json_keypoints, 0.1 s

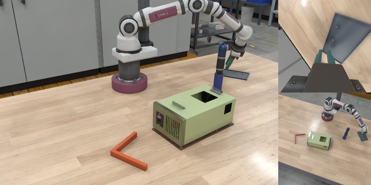R 97 535 40, -50 19 -85, 62 -60 -50, 17. Camera 1120 -579 583, -78 44 -44, 49 87 0
{"arm": {"points": [156.8, 512.7, 141.8, 85.4, 546.5, 49.6, 108.3, 524.1, 31.0]}}

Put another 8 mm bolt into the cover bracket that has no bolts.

{"arm": {"points": [159.1, 505.8, 137.0, 84.0, 549.4, 52.2, 101.8, 524.2, 31.6]}}
